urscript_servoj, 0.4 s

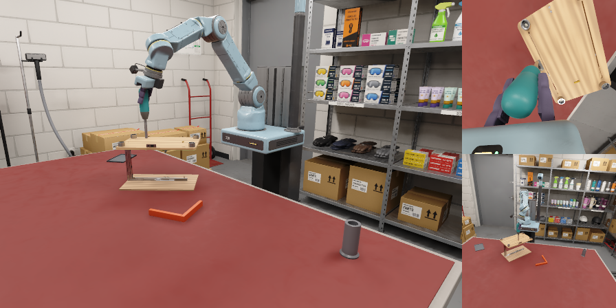R joints -5 38 7 77 -46 71 -120, 679 35 356, 18 -29 -94, -84 -54 0, 34. Torso joints 589. Base. Camera 1227 1086 450, -66 -70 -26, -73 68 1
servoj([-0.0797, 0.6643, 0.1273, 1.3411, -0.8058, 1.2306, -2.0905])
rq_move(135)
set_torso([0.589])
set_base([0.000, 0.000, 0.0000])

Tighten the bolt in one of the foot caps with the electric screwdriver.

servoj([-0.0209, 0.7151, 0.1376, 1.2245, -0.8067, 1.2650, -2.2322])
rq_move(255)
